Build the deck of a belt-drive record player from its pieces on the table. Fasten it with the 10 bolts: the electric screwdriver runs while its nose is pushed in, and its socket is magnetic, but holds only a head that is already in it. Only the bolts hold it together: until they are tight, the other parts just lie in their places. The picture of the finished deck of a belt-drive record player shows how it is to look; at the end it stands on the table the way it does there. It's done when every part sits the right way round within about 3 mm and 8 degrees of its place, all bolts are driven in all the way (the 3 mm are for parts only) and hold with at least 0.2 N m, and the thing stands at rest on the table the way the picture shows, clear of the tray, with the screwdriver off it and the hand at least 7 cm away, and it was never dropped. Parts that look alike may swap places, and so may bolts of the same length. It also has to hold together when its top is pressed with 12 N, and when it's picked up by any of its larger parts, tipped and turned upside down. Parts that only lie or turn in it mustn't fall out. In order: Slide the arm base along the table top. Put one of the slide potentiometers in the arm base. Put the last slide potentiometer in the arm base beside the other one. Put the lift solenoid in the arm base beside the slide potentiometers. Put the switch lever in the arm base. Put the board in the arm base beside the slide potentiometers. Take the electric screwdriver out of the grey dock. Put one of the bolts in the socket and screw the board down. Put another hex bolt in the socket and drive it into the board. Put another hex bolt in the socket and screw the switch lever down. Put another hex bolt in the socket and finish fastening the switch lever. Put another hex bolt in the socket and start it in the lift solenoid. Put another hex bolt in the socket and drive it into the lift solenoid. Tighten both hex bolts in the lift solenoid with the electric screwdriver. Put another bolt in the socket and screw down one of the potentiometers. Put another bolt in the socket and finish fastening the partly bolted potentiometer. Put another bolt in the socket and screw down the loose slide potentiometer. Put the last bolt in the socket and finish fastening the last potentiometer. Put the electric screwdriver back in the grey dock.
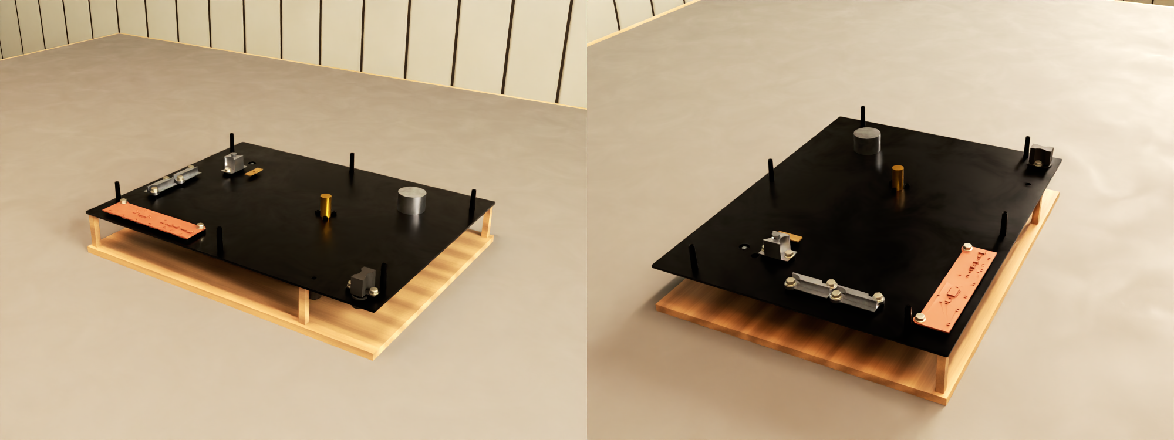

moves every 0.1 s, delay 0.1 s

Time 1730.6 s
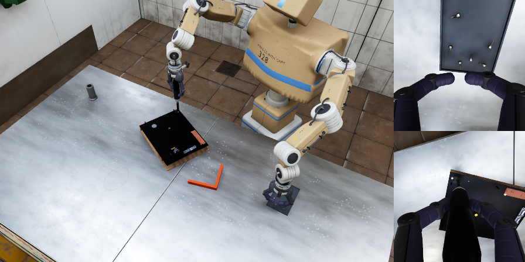C548 R478770555501600498569498428022t500481645i500520646e502685603 L583806424500600500591500459012t500515630i500486631e619716461

R500500502
R500500502
hold
R501500501
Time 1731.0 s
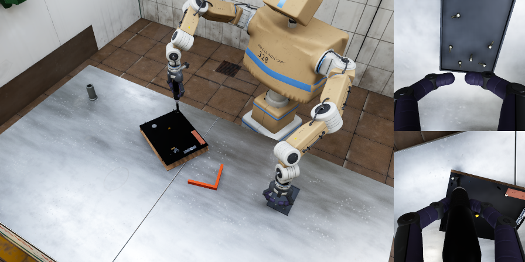C548 R478771555502600498569498428022t500481645i500520646e501685603 L583806424500600500591500459012t500515630i500486631e619716461

R501500501
R501501502
R501501502
R501501502
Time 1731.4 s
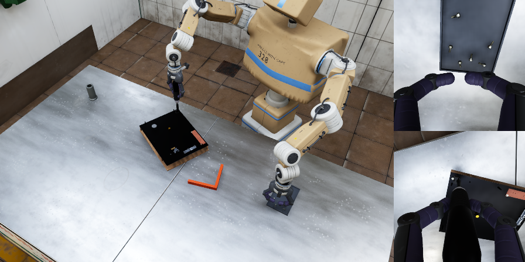C548 R478772555501600498569498428022t500481645i500520646e501685603 L583806424500600500591500459012t500515630i500486631e619716461

R501500502
hold
R501498501
hold
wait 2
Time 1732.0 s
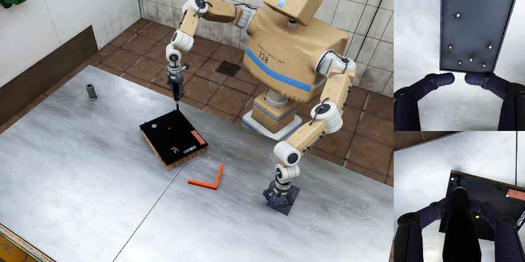C548 R478772555502600498569498428022t500481645i500520646e501686603 L583806424500600500591500459012t500515630i500486631e619716461

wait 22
R501499502
R501502502
R501506502
R501508502
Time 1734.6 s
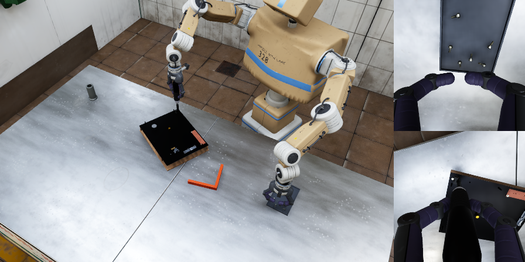C548 R478773555501600498569498428022t500481645i500520646e501686603 L583806424500600500591500459012t500515630i500486631e619716461

R501508502
R501507502
R501508502
R501509502 L500498502
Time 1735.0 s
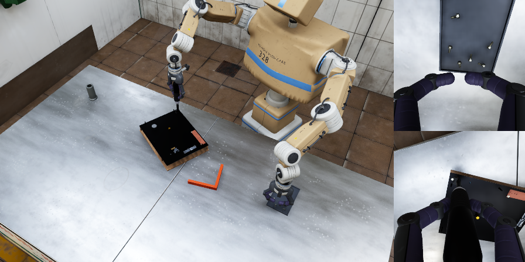C548 R478774555501600498569498427022t500481645i500520646e501687603 L583806424500600500591500459012t500515630i500486631e619716461

Rt500527486i500459476
hold
hold
hold
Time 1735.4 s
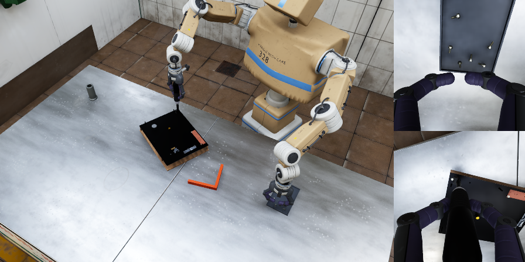C548 R478774555501600498569498428022t500481644i500519646e501687603 L583806424500600500591500459012t500515630i500486631e619716461

R500509503t500528487
hold
hold
R501508502
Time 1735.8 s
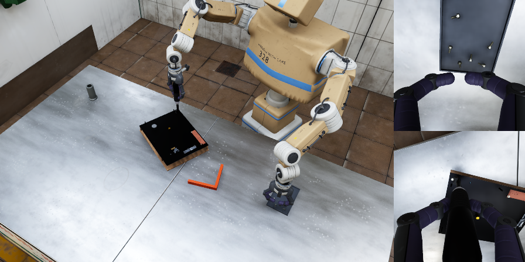C548 R478774555501600498569498428022t500481645i500520646e501687603 L583806424500600500591500459012t500515630i500486631e619716461

hold
R501509502
hold
hold
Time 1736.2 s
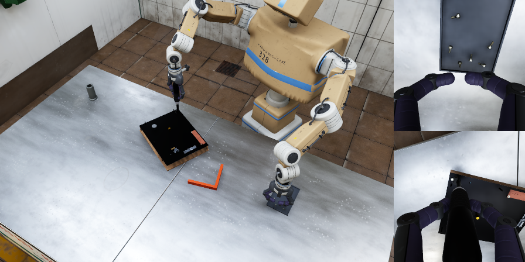C548 R478774555501600498569498428022t500481645i500519646e501687603 L583806424500600500591500459012t500515630i500486631e619716461

hold
hold
hold
hold
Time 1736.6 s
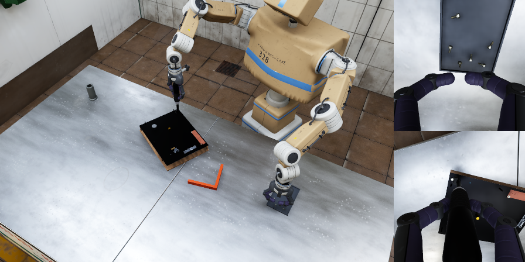C548 R478774555501600498569498428022t500481645i500519646e501687603 L583806424500600500591500459012t500515630i500486631e619716461

hold
hold
hold
R501509503
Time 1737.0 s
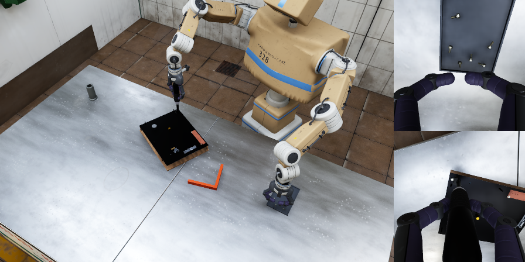C548 R478774555501600498569498428022t500481645i500519646e501687603 L583806424500600500591500459012t500515630i500486631e619716461

hold
hold
hold
R500509502500500499500
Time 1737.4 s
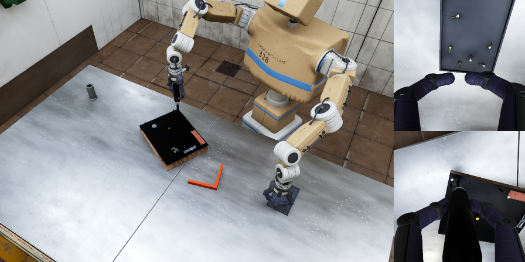C548 R478774555501600498569498428022t500481645i500520646e500687603 L583806424500600500591500459012t500515630i500486631e619716461

hold
hold
hold
hold
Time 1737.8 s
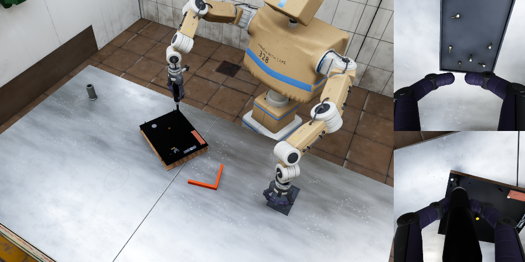C548 R478774555502600498569498428022t500481645i500519646e500688603 L583806424500600500591500459012t500515630i500486631e619716461

hold
R501508503
hold
hold
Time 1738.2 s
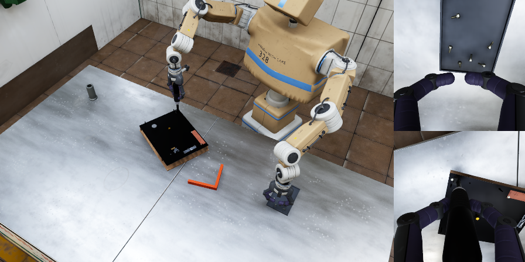C548 R478774555502600498569498428022t500481645i500520646e500688603 L583806424500600500591500459012t500515630i500486631e619716461

hold
Re486542498
hold
hold
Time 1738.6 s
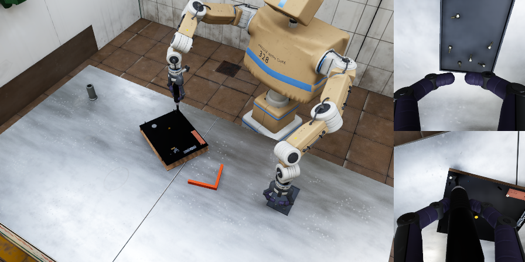C548 R478775554501600497569497428022t500481645i500520646e497696603 L583806424500600500591500459012t500515630i500486631e619716461

R501508505
hold
hold
hold
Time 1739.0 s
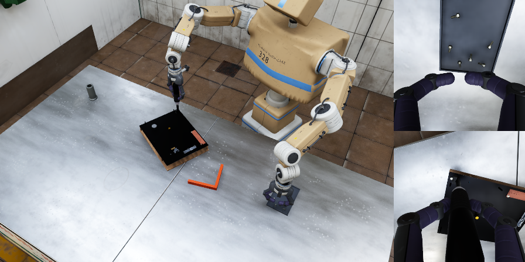C548 R478775554501600497569497428022t500481644i500520646e497697603 L583806424500600500591500459012t500515630i500486631e619716461

hold
hold
hold
hold
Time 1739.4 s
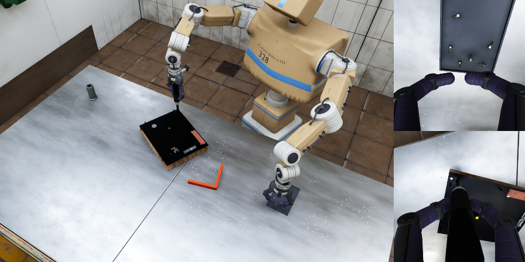C548 R478775554501600497569497428022t500482644i500520646e497697603 L583806424500600500591500459012t500515630i500486631e619716461

hold
hold
hold
R502502504
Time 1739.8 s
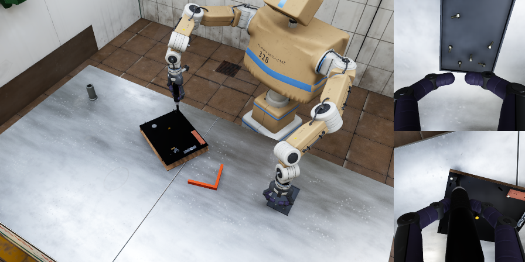C548 R478775554501600497569497428022t500482644i500520646e497697603 L583806424500600500591500459012t500515630i500486631e619716461

R502497504e504494495
R503497500504500500500
R503499495507500501500
R503498495506500501500
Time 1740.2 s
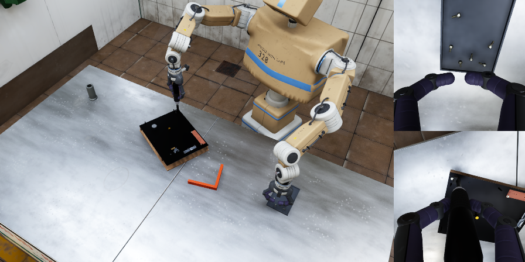C548 R478773553501600502569501428022t500481645i500520646e500695598 L583806424500600500591500459012t500515630i500486631e619716461

R502496499
R501494504499500500500t500528486e502493500
R501492507497500500500
R501492509496501499500
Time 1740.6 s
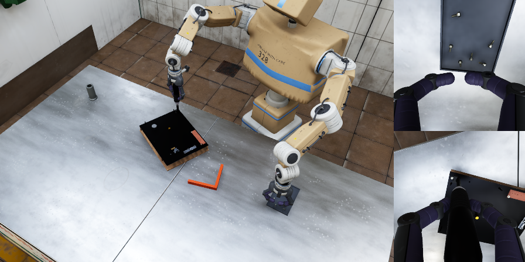C548 R478772553501600502569501428022t500481645i500520646e501692598 L583806424500600500591500459012t500515630i500486631e619715461

R501495508495500499500e493496515
R500497506497500499500
hold
hold
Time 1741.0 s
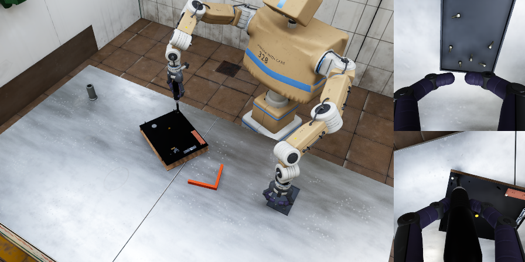C548 R478771555502600498569497428022t500481645i500520646e499690603 L583806424500600500591500459012t500515630i500486631e619716461

hold
hold
hold
hold
hold
hold
hold
hold
hold
hold
hold
hold
hold
hold
hold
hold
hold
hold
hold
hold
hold
hold
hold
hold
hold
hold
hold
hold
hold
hold
hold
hold
hold
hold
hold
Ri500459477
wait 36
Lt500499500
R501495502 L501503502500499500500
R502491503e504494497 L501508503500498500500i500501500
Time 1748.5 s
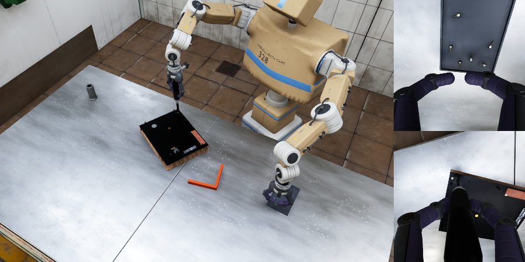C548 R478771555502600498569497428022t500481645i500520646e499690603 L583806424500600500591500460012t500515630i500486631e619716461

R502489503 L501511503500497500500t500499500
R501490503 L502512502499497500500
R501493502 L502510502
Re503497496 L502507502500499500500
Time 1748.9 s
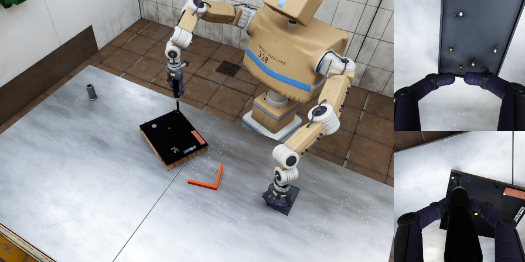C548 R478767555502600498569497428022t500481645i500520646e500688604 L583812424501600500593499463010t500514630i500487631e618720462

L501503502
hold
hold
hold
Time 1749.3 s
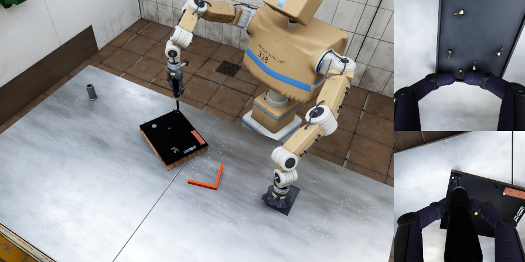C548 R478767555502600498569497428022t500481645i500520646e500687603 L583814424501600500593499464010t500514630i500487631e617721463

hold
hold
hold
R501498502
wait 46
Ri500460477
hold
hold
hold
hold
hold
hold
hold
hold
hold
hold
hold
hold
hold
hold
L503499503
L504499503
hold
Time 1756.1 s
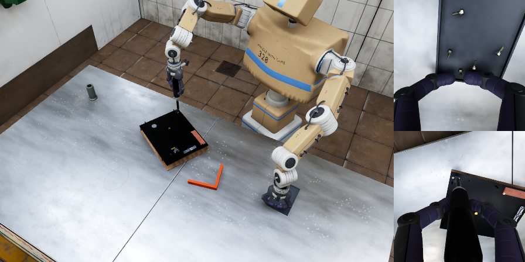C548 R478767555502600498569497428022t500481645i500520646e500687604 L583814424501600500593499464010t500514630i500487631e617721462

hold
hold
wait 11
L502499502
L502500502
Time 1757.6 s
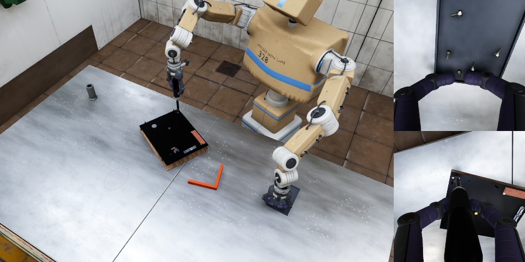C548 R478767555502600498569497428022t500481645i500520646e500687604 L583814424501600500593499464010t500514630i500487631e617721462

L502501502
hold
L501498502
hold
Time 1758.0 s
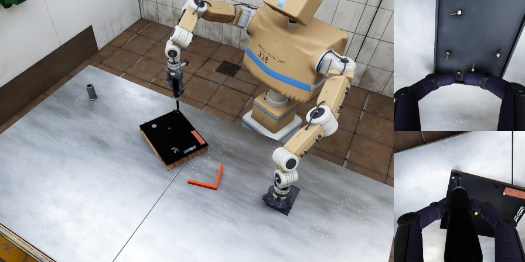C548 R478767555502600498569497428022t500481645i500520646e500687604 L583815424501600500593500464009t500514630i500487630e617722463

L502498503
hold
L502498502
hold
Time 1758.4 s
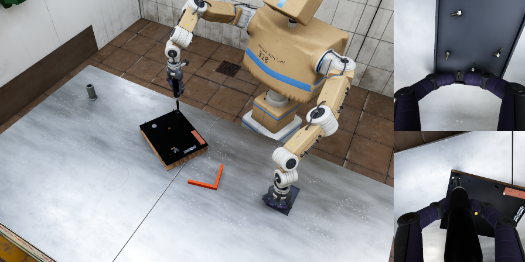C548 R478767555502600498569497428022t500481645i500520646e500687603 L583814424501600500593499464009t500514630i500487631e617722462

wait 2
Li500499500
hold
Lt500496500i500504500
Lt500495500
L502498503i500505500
Lt500496500i500505500
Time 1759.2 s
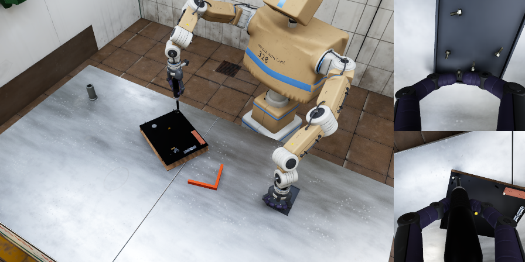C548 R478767555502600498569497428022t500481645i500520646e500687603 L583815424501600500593499464002t500510630i500490631e617722462

Lt500497500i500505500
Lt500496500
L502499502t500500499i500503498
Lt500499498
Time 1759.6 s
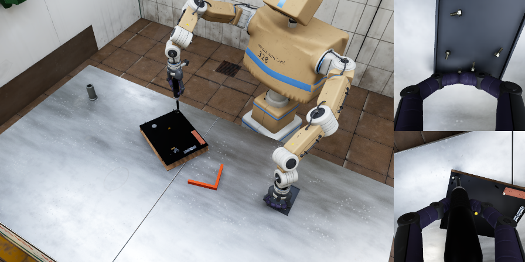C548 R478767555502600498569497428022t500481645i500520646e500687604 L583814424501600500593499464000t500507631i500493631e617722462

hold
L501499503
hold
hold
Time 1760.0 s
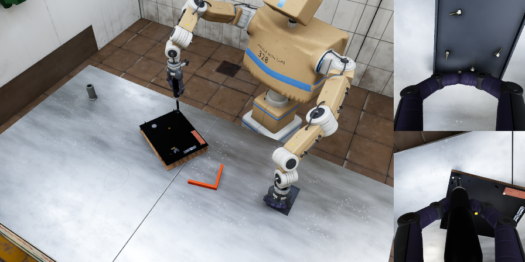C548 R478767555502600498569497428022t500481645i500520646e500687603 L583815424501600500593499464000t500508630i500494630e617722462

hold
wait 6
Le492513506
hold
hold
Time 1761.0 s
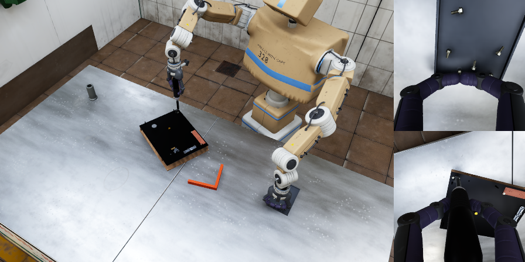C548 R478767555502600498569497428022t500481645i500520646e500687603 L583815424500600500593500464000t500508629i500494630e616724463

hold
hold
L503491503t500497498i500506497
L503482503t500496497i500507496
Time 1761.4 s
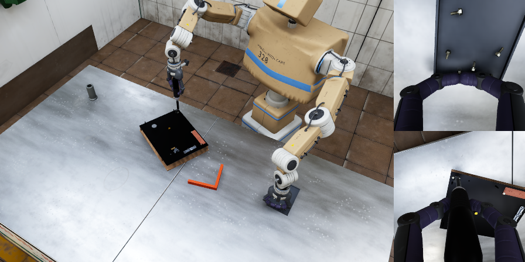C548 R478767555502600498569497428022t500481645i500520646e500687603 L583814424501600500593500464000t500508629i500494630e617724463

L503478502
L502480502t500495497
L502487503
hold
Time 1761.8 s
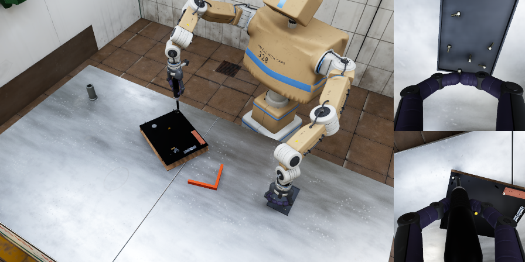C548 R478767555502600498569497428022t500481645i500520646e500687604 L583807423500600500593500464000t500508629i500494630e619719461

hold
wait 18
Rt500529485
L502503502
L502510503
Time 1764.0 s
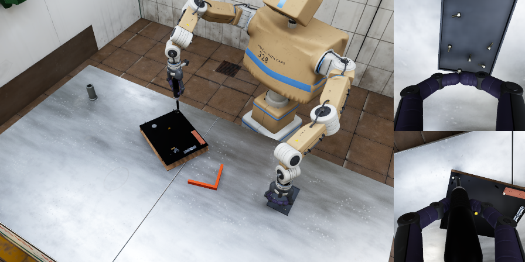C548 R478767555502600498569497428022t500481645i500520646e500687604 L583807424500600500593500464000t500508629i500494630e619719461

L501513503
L501513504
L501508504
L502503503
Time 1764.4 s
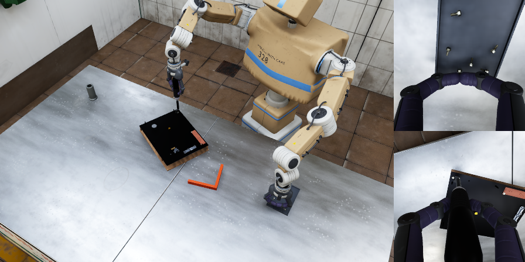C548 R478767555502600498569497428022t500481645i500520646e500687603 L583813424501600500593499464000t500508629i500494630e617723463

hold
hold
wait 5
L502499503
L501500504
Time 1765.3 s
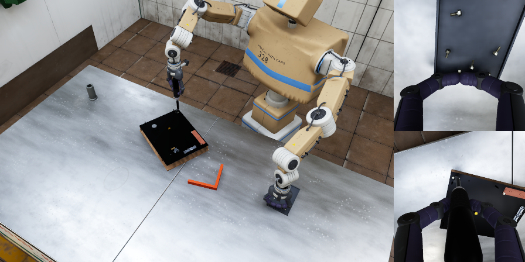C548 R478767555502600498569497428022t500481645i500520646e500687604 L583813424501600500593499464000t500508629i500494630e617724463

L501501504
L502501503
L502501503t500496498
hold
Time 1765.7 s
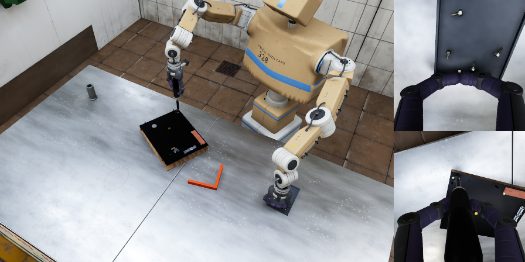C548 R478767555502600498569497428022t500481645i500520646e500687603 L583814424501600500593500464000t500507629i500494630e616724463

L502498503
hold
hold
hold
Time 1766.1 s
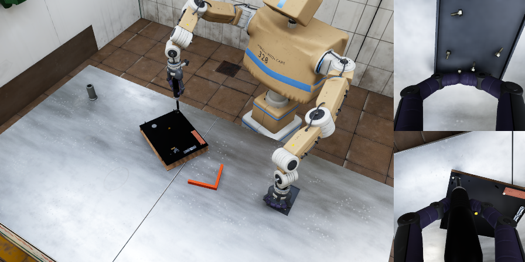C548 R478767555502600498569497428022t500481645i500520646e500687603 L583814424501600500593500464000t500507629i500494630e616724463

hold
hold
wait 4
Lt500498499i500504498
Lt500499500i500501500
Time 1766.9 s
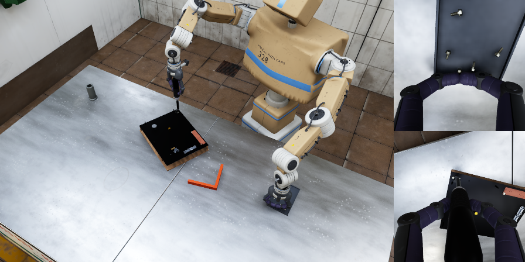C548 R478767555502600498569497428022t500481645i500520646e500687603 L583814424501600500593499464000t500507629i500494630e616724463

Lt500502500i500498500
Lt500504500i500496500
hold
Li500496500
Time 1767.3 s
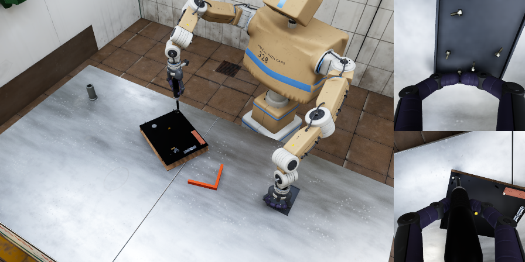C548 R478767555502600498569497428022t500481645i500520646e500687603 L583814424501600500593499464003t500511630i500491630e616724463

hold
hold
hold
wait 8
L502492503t500502500i500498500
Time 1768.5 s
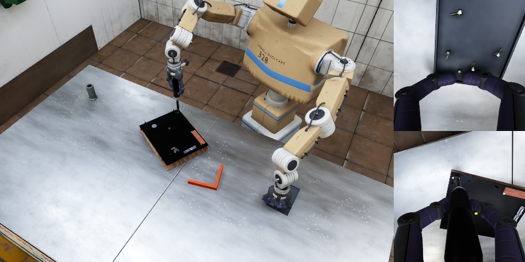C548 R478767555502600498569497428022t500481645i500520646e500687604 L583814424501600500593499464006t500511630i500489630e616724463

L502483503
L502479503t500505500i500496500
L502479502
L502485503
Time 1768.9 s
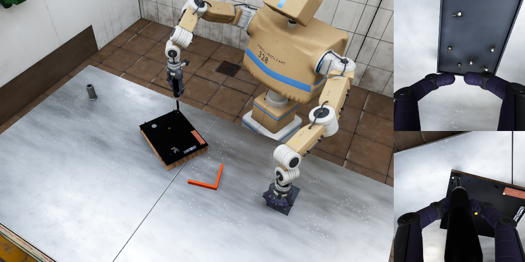C548 R478767555502600498569497428022t500481645i500520646e500687604 L583809424500600500593499464012t500515630i500486630e618721462

L501492503
hold
hold
hold
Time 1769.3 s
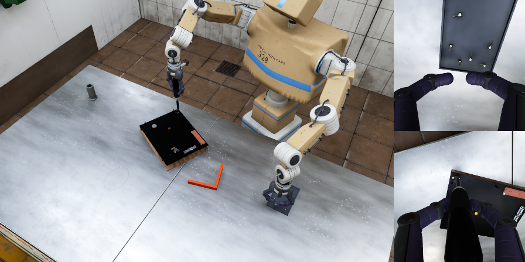C548 R478767555502600498569497428022t500481645i500520646e500687603 L583806424501600500593499464015t500517630i500484630e618719461

hold
L502498503
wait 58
L502498503500503500500t500499500
L503499503500509501500
L503499504500513501500t500498500i500502499
L503498505500513500500t500496499i500505498
